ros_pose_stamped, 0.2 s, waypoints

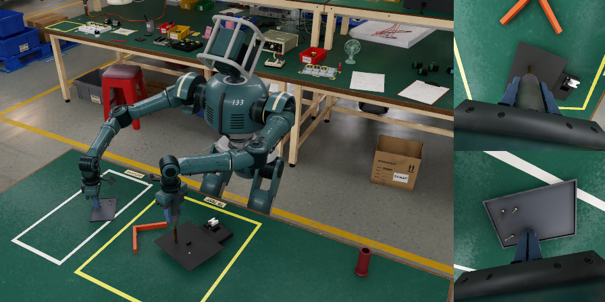R 536 -381 16, 0 1 -100, 81 58 1, 2. L 577 48 166, 0 -1 -100, -98 17 0, 37. Base. Camera 1550 816 1202, -74 -42 -53, -49 87 -1
right_pose: {position: {x: 0.5361, y: -0.3811, z: 0.0157}, orientation: {x: 0.457, y: 0.889, z: 0.004, w: 0.001}}
right_gripper: {position: 0.0017}
left_pose: {position: {x: 0.5771, y: 0.0481, z: 0.1662}, orientation: {x: 0.643, y: -0.766, z: 0.001, w: 0.003}}
left_gripper: {position: 0.0373}
base: {forward: 0.0000, left: 0.0000, turn_left: 0.000}

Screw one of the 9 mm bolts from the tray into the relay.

right_pose: {position: {x: 0.5363, y: -0.3795, z: 0.0222}, orientation: {x: 0.459, y: 0.888, z: 0.006, w: -0.002}}
right_gripper: {position: 0.0003}
left_pose: {position: {x: 0.5764, y: 0.0478, z: 0.1673}, orientation: {x: 0.642, y: -0.766, z: 0.001, w: 0.003}}
left_gripper: {position: 0.0000}
base: {forward: 0.0000, left: 0.0002, turn_left: 0.000}
